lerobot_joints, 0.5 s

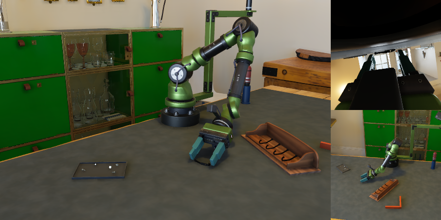R joints -25 52 -37 128 -109 39 -11, 340 -242 21, 17 -87 -47, 98 20 0, 62. Camera 920 -933 443, -71 65 -29, 68 74 0
{"j1.pos": -24.7, "j2.pos": 51.5, "j3.pos": -37.3, "j4.pos": 128.4, "j5.pos": -109.3, "j6.pos": 38.7, "j7.pos": -11.4, "grip.pos": 66}

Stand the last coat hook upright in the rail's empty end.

{"j1.pos": -24.6, "j2.pos": 52.1, "j3.pos": -37.0, "j4.pos": 128.6, "j5.pos": -110.9, "j6.pos": 38.8, "j7.pos": -9.7, "grip.pos": 52}
